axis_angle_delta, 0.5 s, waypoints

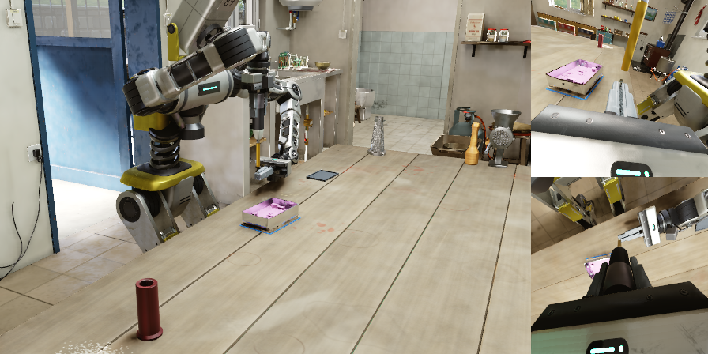R 232 82 289, -1 1 -100, 14 99 1, 36. L 232 92 86, -1 -100 -6, -100 1 -1, 2. Base. Camera 967 -1302 553, -44 85 -29, 89 46 1

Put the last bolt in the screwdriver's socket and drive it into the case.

right position: 0.0 -0.1 -2.1; rotation: -0.54 0.42 -0.73 0.1; gripper: 2.6
left position: 0.0 0.0 0.1; rotation: 0.72 0.69 -0.10 0.1; gripper: 0.5
